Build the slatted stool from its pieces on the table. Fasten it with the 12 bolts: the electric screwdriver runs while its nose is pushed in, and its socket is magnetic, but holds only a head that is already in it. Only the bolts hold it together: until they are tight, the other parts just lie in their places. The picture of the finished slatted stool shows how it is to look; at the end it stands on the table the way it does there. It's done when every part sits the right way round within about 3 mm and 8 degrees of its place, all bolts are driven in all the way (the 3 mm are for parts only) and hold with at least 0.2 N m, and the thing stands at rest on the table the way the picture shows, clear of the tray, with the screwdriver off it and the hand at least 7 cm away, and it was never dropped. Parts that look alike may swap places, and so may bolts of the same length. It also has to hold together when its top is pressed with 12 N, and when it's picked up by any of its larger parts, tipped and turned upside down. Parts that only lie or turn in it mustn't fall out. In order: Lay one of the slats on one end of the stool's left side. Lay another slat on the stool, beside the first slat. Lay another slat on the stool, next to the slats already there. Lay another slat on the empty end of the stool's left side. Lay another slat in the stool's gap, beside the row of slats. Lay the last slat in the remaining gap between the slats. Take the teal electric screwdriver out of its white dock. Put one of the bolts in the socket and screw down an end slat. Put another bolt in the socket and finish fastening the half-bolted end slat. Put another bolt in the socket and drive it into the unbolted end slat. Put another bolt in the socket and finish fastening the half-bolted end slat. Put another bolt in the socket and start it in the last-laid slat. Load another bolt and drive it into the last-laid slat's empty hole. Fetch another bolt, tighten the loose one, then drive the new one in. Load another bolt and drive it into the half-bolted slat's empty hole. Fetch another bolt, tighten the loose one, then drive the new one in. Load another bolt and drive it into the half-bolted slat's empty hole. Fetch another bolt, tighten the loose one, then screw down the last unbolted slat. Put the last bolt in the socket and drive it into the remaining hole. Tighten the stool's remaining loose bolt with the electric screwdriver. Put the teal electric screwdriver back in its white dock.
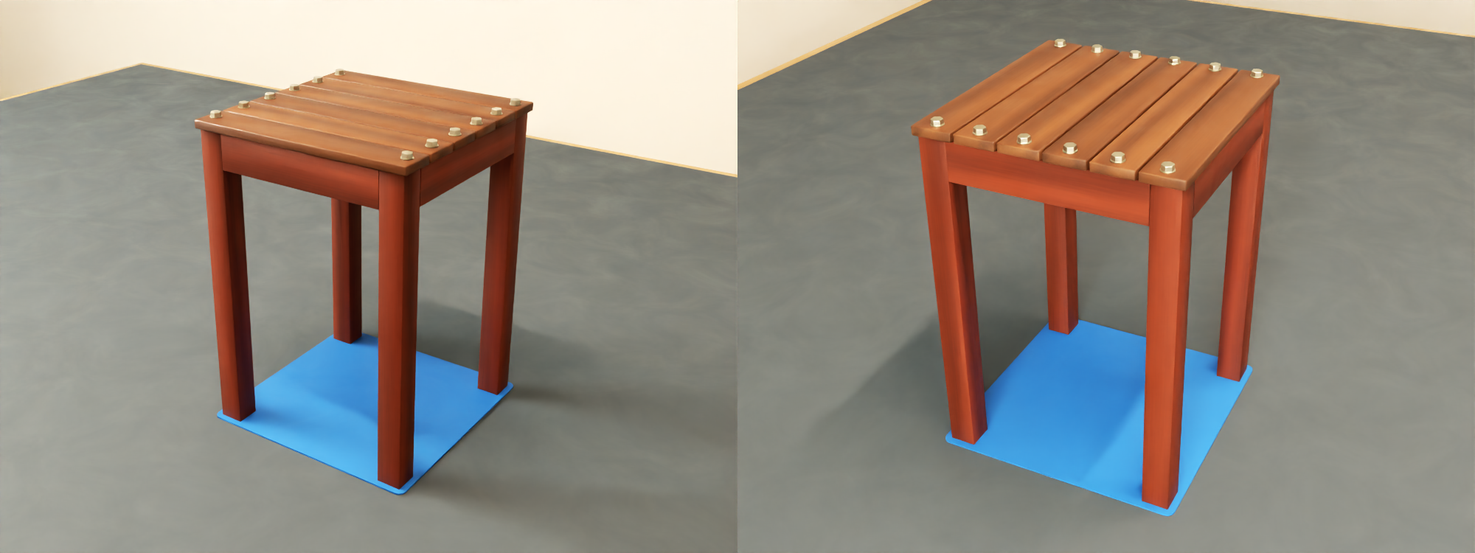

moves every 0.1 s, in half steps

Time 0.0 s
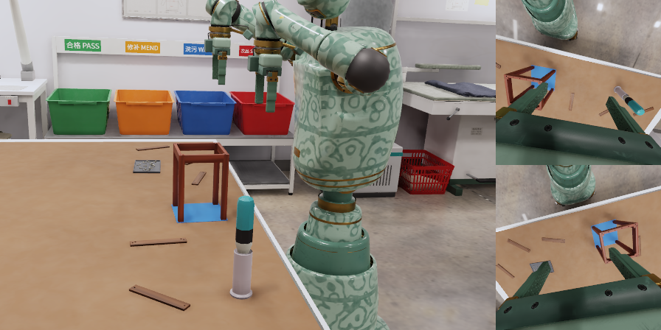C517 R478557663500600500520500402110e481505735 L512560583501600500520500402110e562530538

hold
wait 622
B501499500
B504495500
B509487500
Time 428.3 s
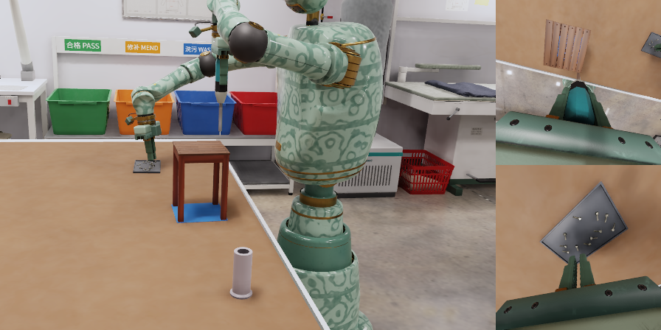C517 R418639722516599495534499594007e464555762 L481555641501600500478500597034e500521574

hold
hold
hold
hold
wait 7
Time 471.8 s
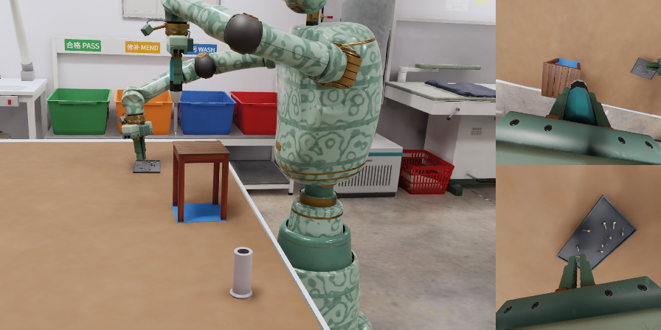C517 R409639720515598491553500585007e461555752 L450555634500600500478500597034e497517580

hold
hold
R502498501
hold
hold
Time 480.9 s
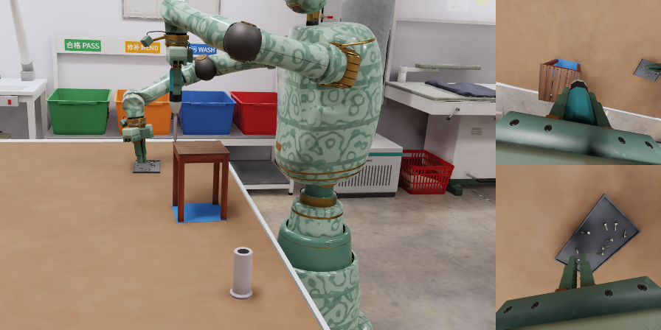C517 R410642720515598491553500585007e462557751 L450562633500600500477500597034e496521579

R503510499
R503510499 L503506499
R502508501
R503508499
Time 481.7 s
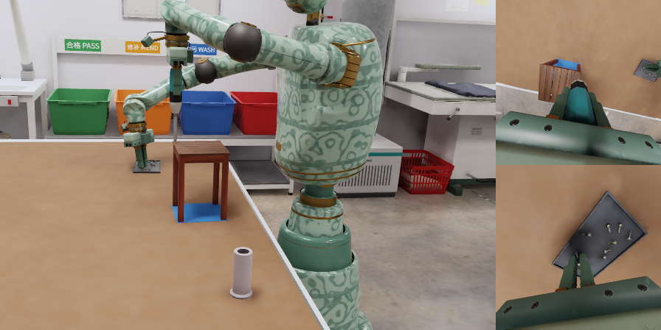C517 R410646720515599492553499585007e462559749 L450563633500600500477500597034e496522579

R503508499
R503506499
L502506501
R500502500
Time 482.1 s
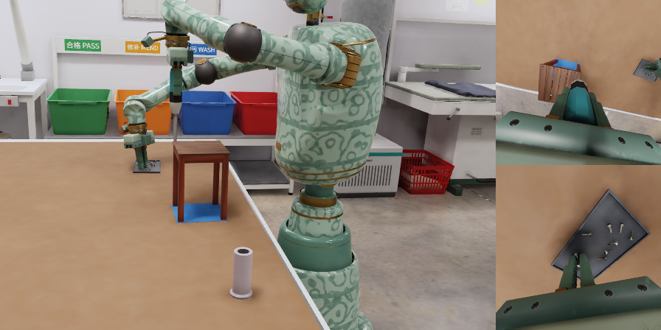C517 R411647720515599491553500585007e462560749 L450563633499600500477500597034e497522579

R500502500500500500493
hold
hold
hold
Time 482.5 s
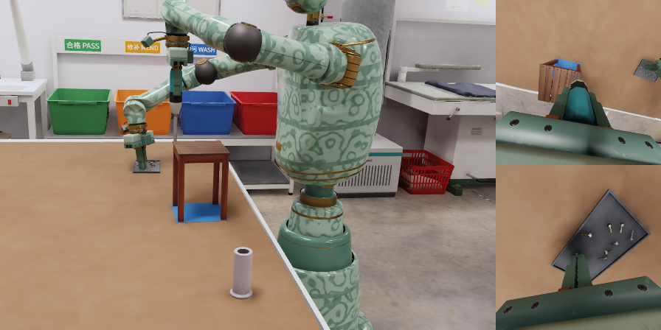C517 R410647720515599491553500585002e462560749 L450563633499600500477500597034e496522579

hold
L500506500
hold
L501508498
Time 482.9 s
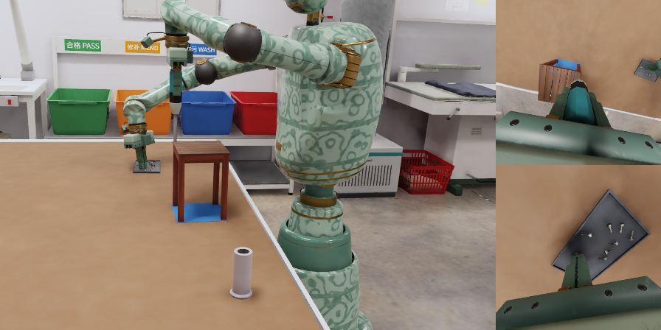C517 R410647720515599491553500585002e462560749 L450563633500600500477500597034e496522579

hold
hold
hold
hold
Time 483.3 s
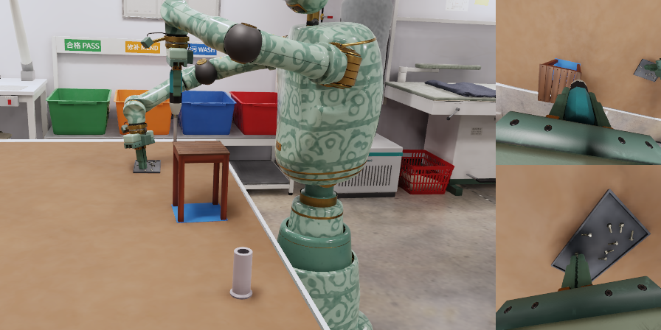C517 R410647720514599491553500585002e462560749 L450563633500600500477500597034e497522579

hold
hold
hold
hold
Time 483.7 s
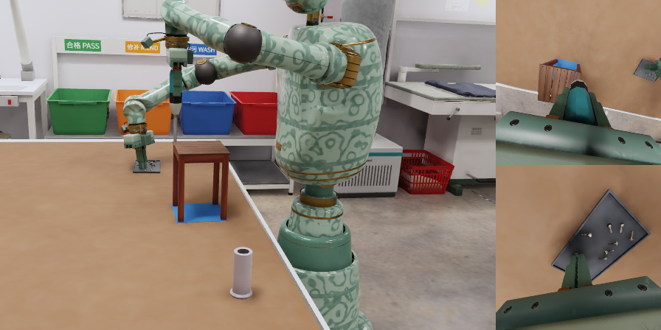C517 R410647720515599491553500585002e462560749 L450563633500600500477500597034e497522579

hold
L501506498
hold
hold
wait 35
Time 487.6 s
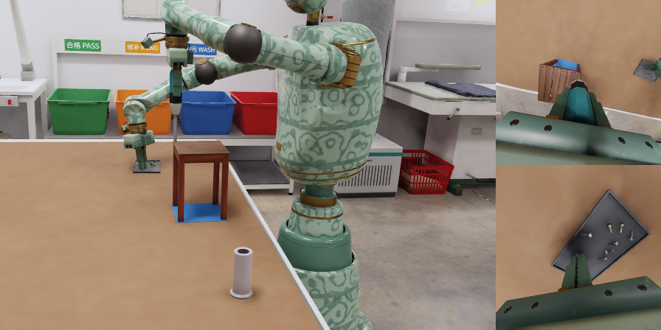C517 R410647720515599491553500585002e462560749 L450563633500600500477499597034e497522579

hold
hold
hold
hold
hold
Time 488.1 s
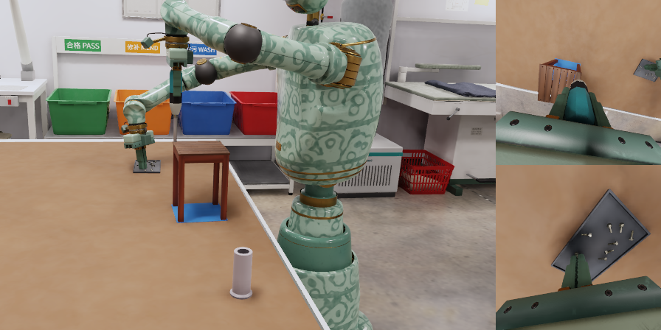C517 R410647720515599491553500585002e462560749 L450563633500600501477499597034e497522578

hold
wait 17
R500498500
R500490500 L500504500
R500476500 L500502500
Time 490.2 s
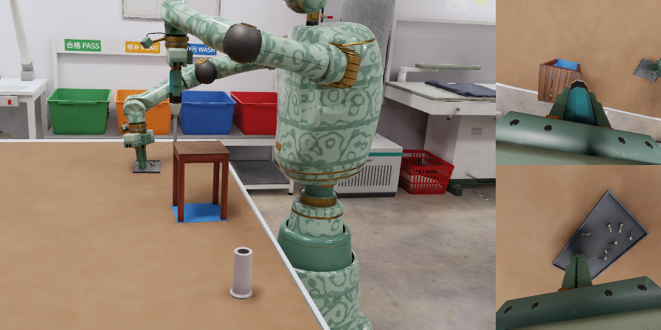C517 R410646720514599492553499585002e462560749 L450563633500600500477500597034e497522579

R499456497497496501500
R503438488495490502500 L503502499
R516430470487478505500e498448543
R529432450479464508500
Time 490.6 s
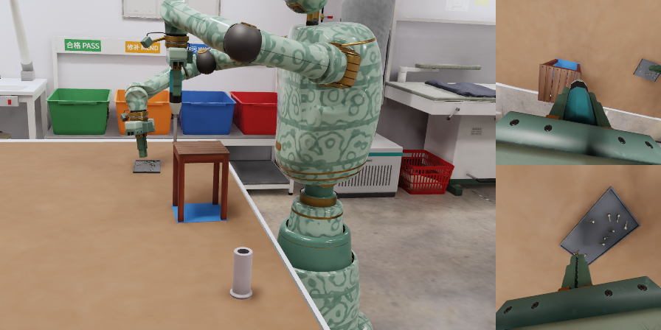C517 R412634716512598487543507590002e462551756 L450563633500600500477500597034e497522579

R543436434471452511500 L500502500
R551440422465444515500
R554438415463442518500
R552436414462440520500
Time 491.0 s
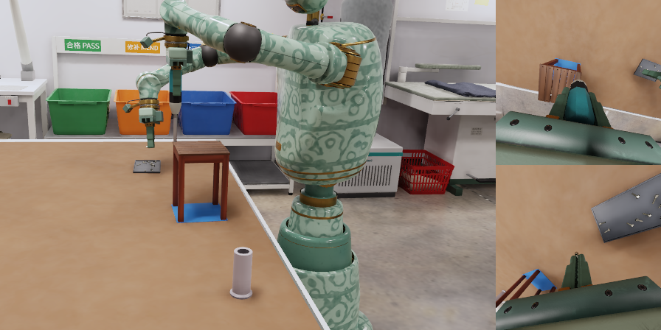C517 R422621699510594468503532595002e464546766 L450563633500600500477500597034e496522579

R551436416463442523500
R551438416464444527500
R551438416465444530500
R551440416465446535500
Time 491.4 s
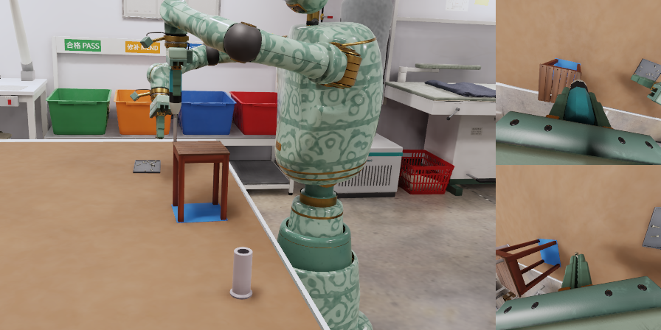C517 R433608682508586449458549577002e465545770 L450563633500600500477500597034e496522579

R550438413466448537500
R550438413467450540500
R550440413466452542500
R552448414465454543500e496508485
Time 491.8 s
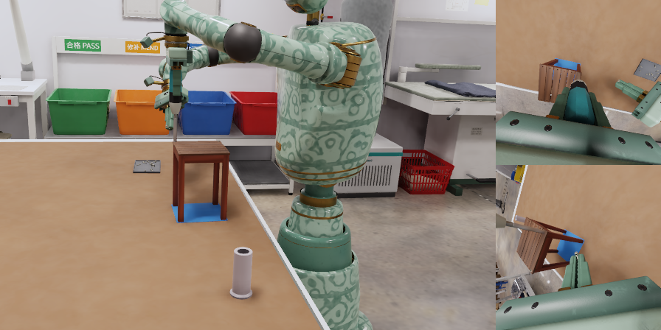C517 R443595664505574433422545543002e465546769 L450563633500600500478500597034e496522579

R553460412465456548500 Le498510499
R554474410468460551500
R557492407470464552500
R556504409472468549500
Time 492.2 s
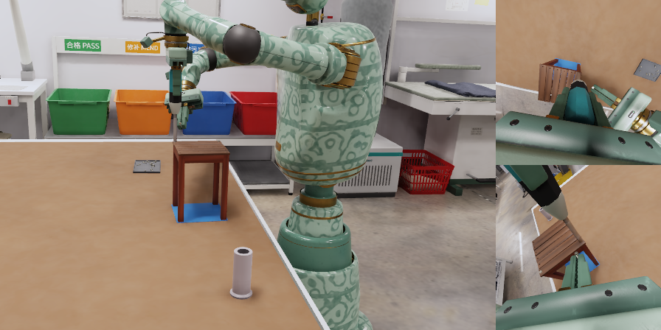C517 R455591645502559419402518510002e463550762 L449563633500600500477500597034e496523579

R550516424475472541500
R538524445482480529500
R521528468490490517500
R509524484
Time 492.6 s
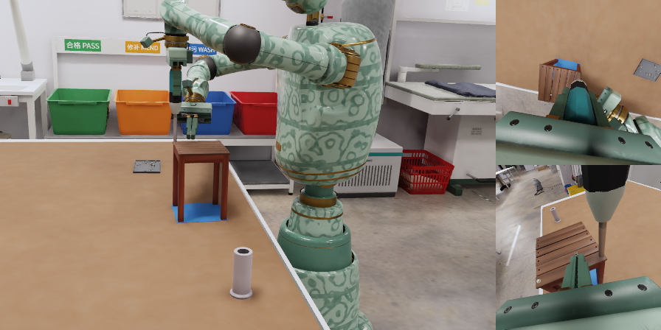C517 R461596635502550413400500497002e462557754 L450563633500600500477500597034e496523579

R502516496497500501500
R501508498
hold
R500506500
L501504498
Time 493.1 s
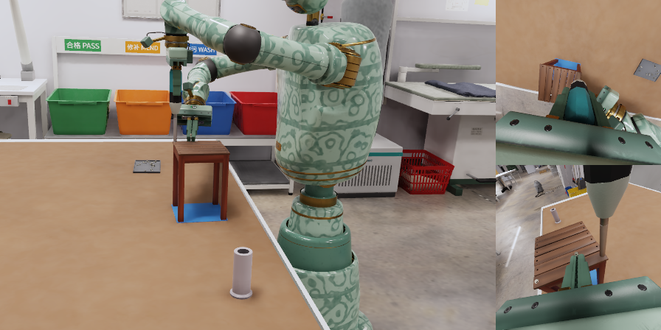C517 R461596634502549413400499497002e463559754 L450563633500600500477500597034e496523579

hold
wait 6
L500500500
L500496500
L500486500
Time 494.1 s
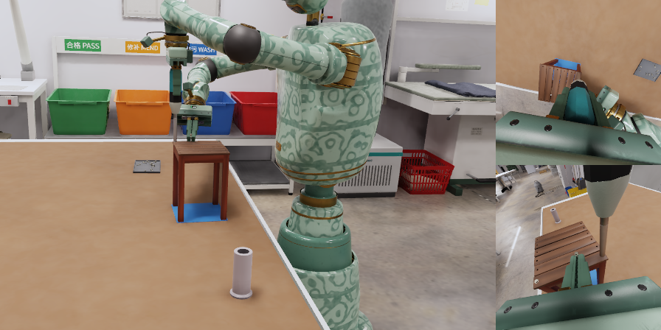C517 R461596634503549413400499497002e463559754 L450563633500600500477500597034e496523579

L500472500
R500502500 L502460501
R500498500 L502460501
R498488504 L502464501
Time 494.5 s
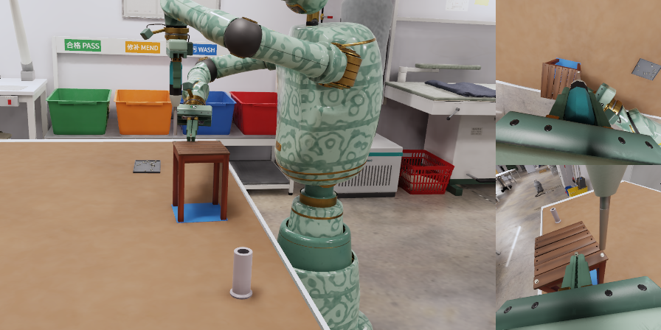C517 R461596634503549413400500497002e463559754 L450557633500600500477500597034e497518580

R494478508498498499500 L502468501500502500500
R485484524494492499500 L502472514500512500500
R472498542489486500500 L502478534500524500500
R462508555486484498500 L501484557500540500500
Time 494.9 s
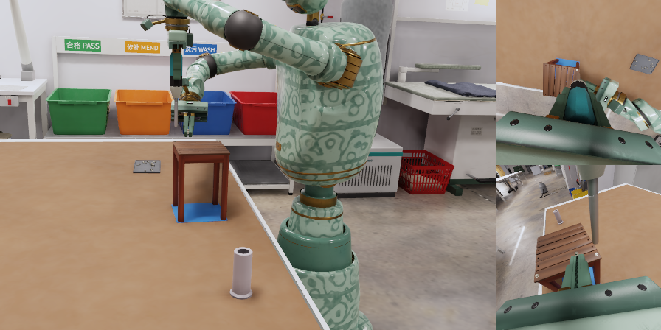C517 R458594639507546412400500492002e463556759 L450551636500600500486500599034e496514583

R458514564481482498500 L500486572499552502500
R467514558481482498500 L501490566499550502500
R477510540485488500500 L502492549500538500500
R487506518492494499500 L502494525502522501500
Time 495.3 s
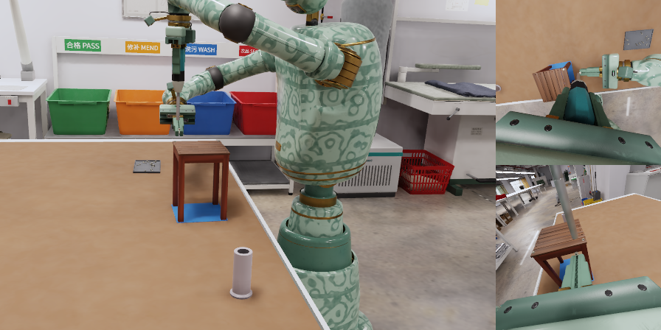C517 R450596650518535408402500481002e470569766 L450550649500600499519501598034e493511593

L502496510
R502500501
hold
hold
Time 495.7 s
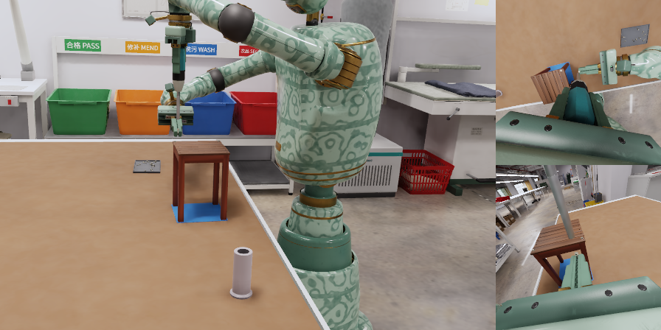C517 R450597651519534408402500480002e471570767 L450550651500600500523500597034e492511594

hold
hold
hold
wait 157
L502508501
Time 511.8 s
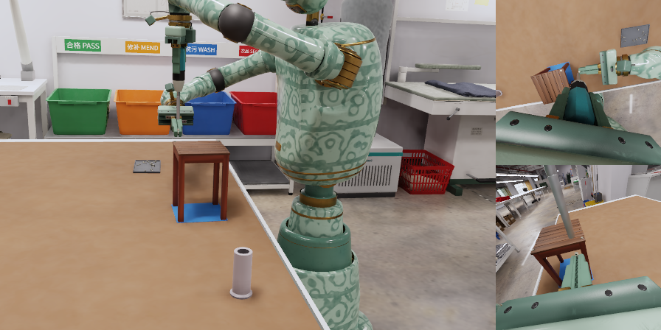C517 R450597651519534408402500480002e471570767 L450550651500600500523500597034e492511594

L503520503
L503530503
L501530503
L501520503
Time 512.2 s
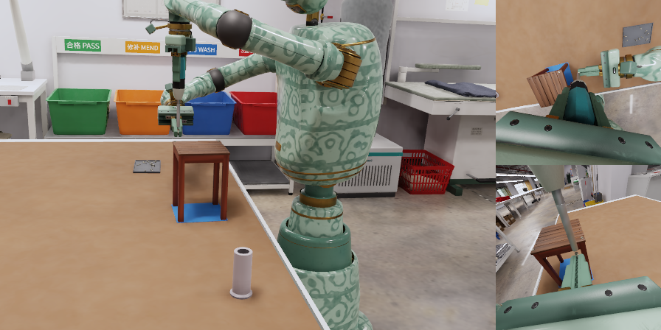C517 R450597651519534408402500480002e471570767 L450556651500600500523500597034e491515593

R502496501 L502510501
hold
hold
R500498500 L503496499498500499500
hold
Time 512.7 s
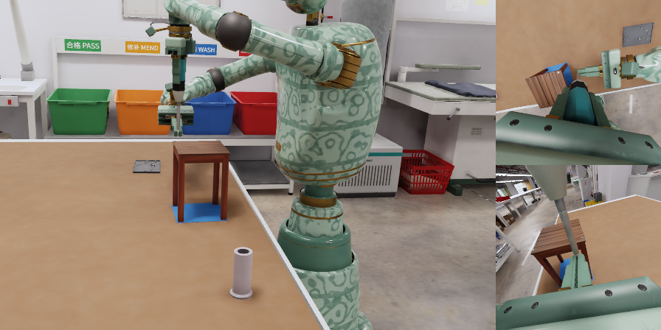C517 R450597651519534408402500480002e471570767 L450557651500600500523500597034e491516593

hold
R502498501499500502500 L502498501
hold
hold
hold
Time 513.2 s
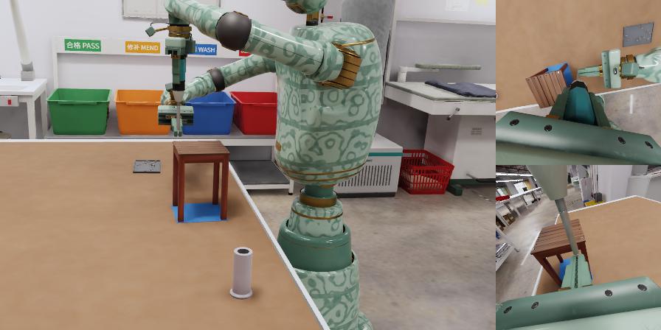C517 R450597651519534408402499480002e471570767 L450557652500600500523500597034e491516593

hold
hold
L502500501
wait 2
L503498499
L504498500
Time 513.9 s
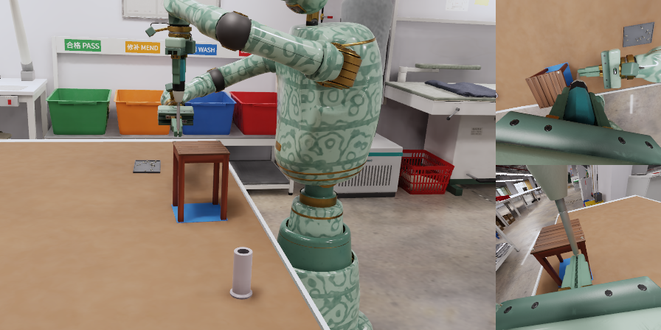C517 R450597651519534408402499480002e471570767 L450557652500600500523500597034e491516593

hold
L505498502
hold
L503500503
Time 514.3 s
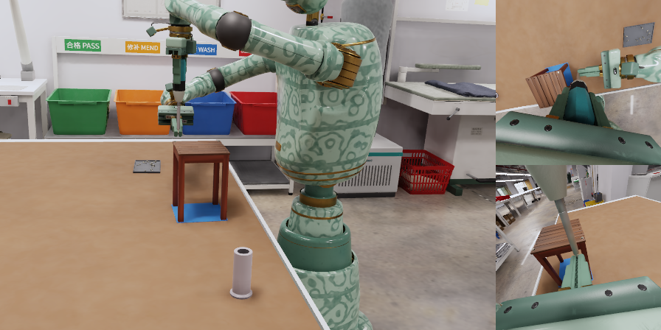C517 R450597651519534408402499480002e471570767 L450557652499600499523501597034e491516593

L501500503
L499500502
hold
L503500499
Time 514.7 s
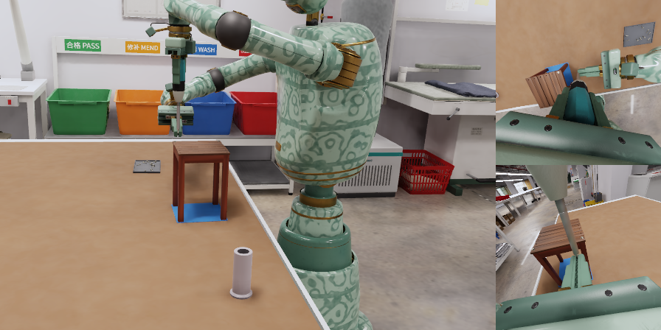C517 R450597651519534408402499480002e471570767 L450558652500600499523501597034e491516594

L504500500502484501500
L504500500502460501500
L504500502501444498500
L503500503501438498500
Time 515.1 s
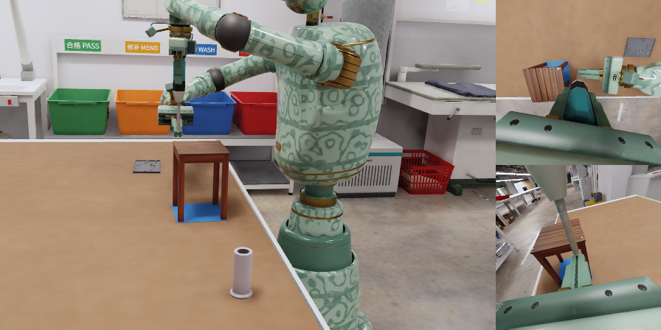C517 R450597651519535408402499480001e471570767 L450558652499600499499501600034e491517593

L503502503501452498500e495518502
hold
L502500501
hold
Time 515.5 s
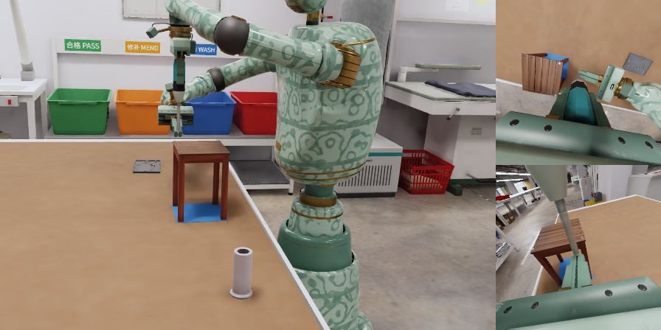C517 R450597651519535408402499480001e471569767 L450558652500600499478501597034e490519594

hold
hold
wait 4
L504500502503496499500
L504500502503476499500
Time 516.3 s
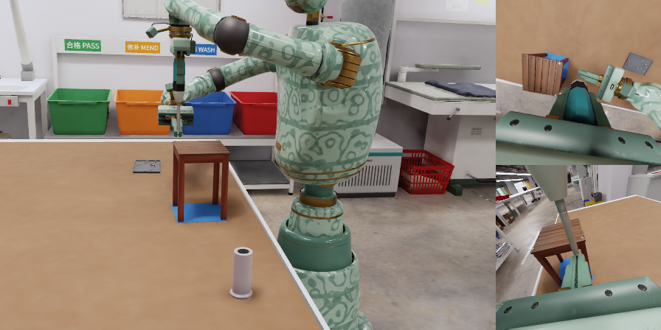C517 R450597651519535408402499480002e471569767 L450558652500600499477501597034e490519594

L504500502503454499500
L502498501503440499500
L501498503503440499500
L503500503501460498500
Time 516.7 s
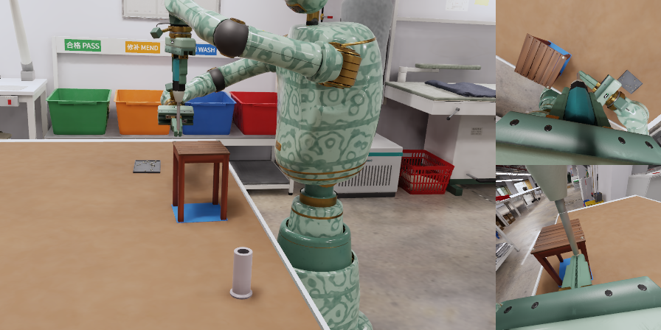C517 R450597651519535408402499480001e471569767 L450558652500600499443500582034e490520594

L503500503
L504498502503498499500
hold
hold
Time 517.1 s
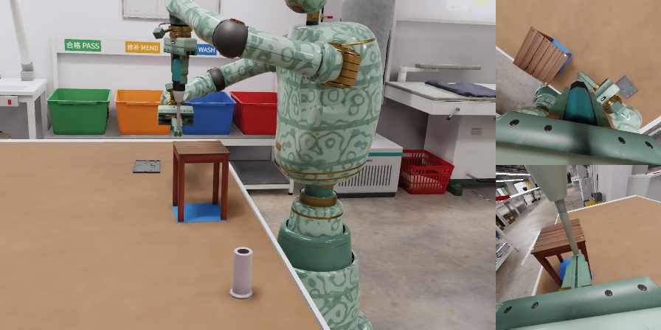C517 R450597651519534408402499480001e471569767 L450558652499600499437500578034e490521594

hold
hold
hold
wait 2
L502500501503494499500
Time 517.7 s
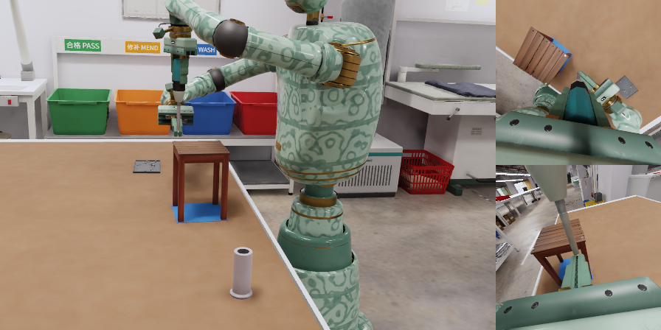C517 R450597651519534408402499480002e471570767 L450558652500600499437500578034e490521594

L502498501503472499500
L502498501503450499500
L501498503501440498500
L503498503503444499500
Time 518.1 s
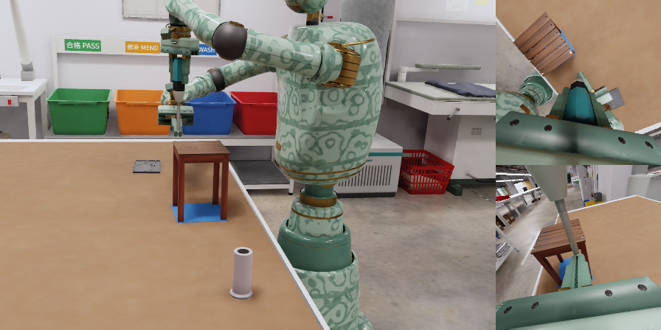C517 R450597651519534408402499480002e471570767 L450558652500600499414501551034e489522594

L503498503503466499500
L502498501503488499500
hold
hold
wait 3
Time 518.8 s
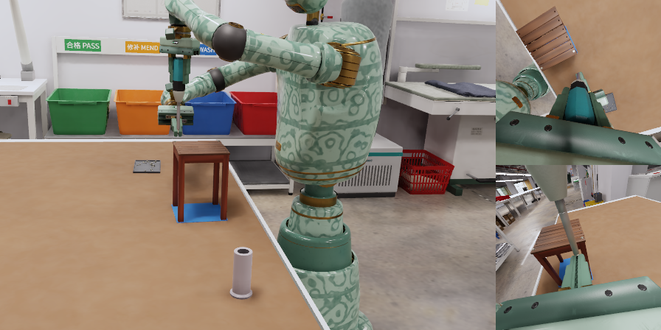C517 R450597651519534408402499480002e471570767 L450558652500600499410500543034e489523594

hold
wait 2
L504498502503490499500
L502498501503468499500
L502498501503448499500
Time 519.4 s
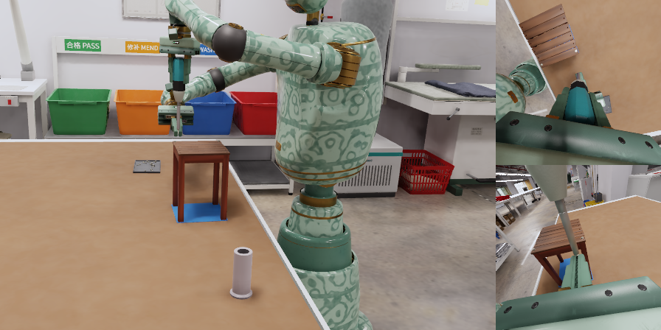C517 R450597651519534408402499480002e471570767 L450557652500600499404500529034e489523594

L502498501503438499500
L504498502503446499500
L504498502503470499500
hold
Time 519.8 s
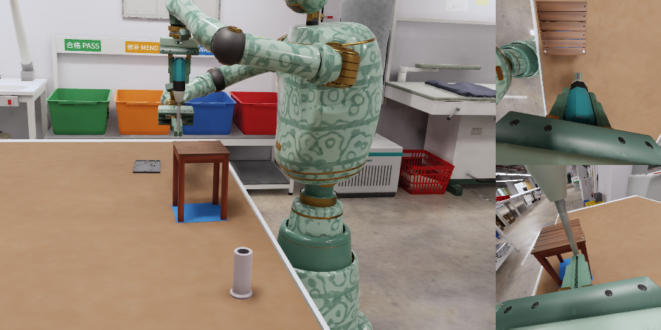C517 R450597651519534408402499480002e471570767 L450558651500600499400500498034e488525594

hold
hold
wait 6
L501498503501486498500
L501500503501462498500e500498500
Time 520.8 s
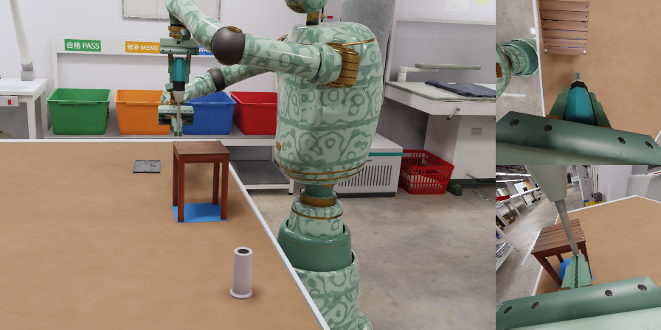C517 R450597651519534408402499480002e471570767 L450558652500600499400500491034e488525595

L501500503503444499500
L502498501503438499500
L502496501503452499500
L502498501503476499500
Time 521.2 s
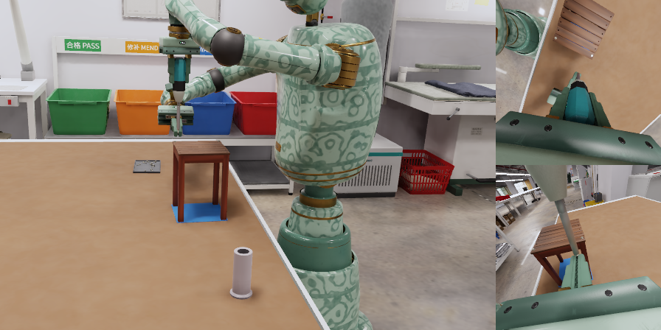C517 R450597651519534408402499480002e471570767 L450558651500600499410500456034e488526595

hold
hold
hold
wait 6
L502496501
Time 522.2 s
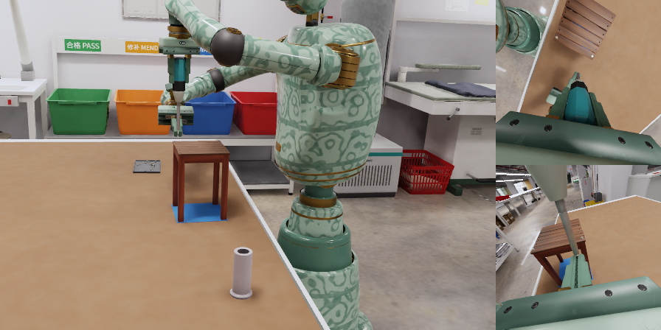C517 R450597651519534408402499480002e471570767 L450558651500600499411500455034e488526595

L502492501502502501500
L504488502502510501500
L504484502502522501500
L502482501500540500500
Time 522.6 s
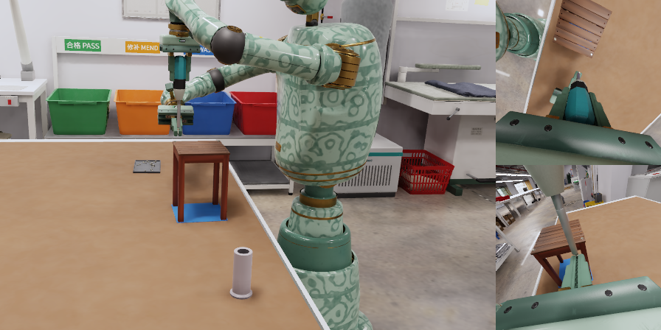C517 R450597651519534408402499480002e471570767 L450556652500600500406500465034e488525595

L501486498500558500500
L503488499500566500500
L503490497500570500500
R503500499 L503490499500572500500
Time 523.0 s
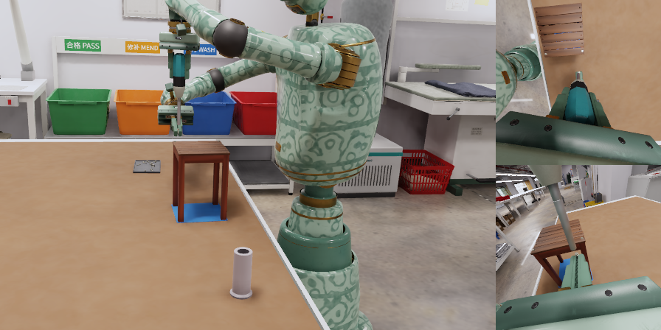C517 R450597651519534408402499480002e471570767 L450554651501600500401501513034e489520594

L501490498500572500500
R500500500 L503490499500572500500
L503490499499572502500
L503490499499572502500
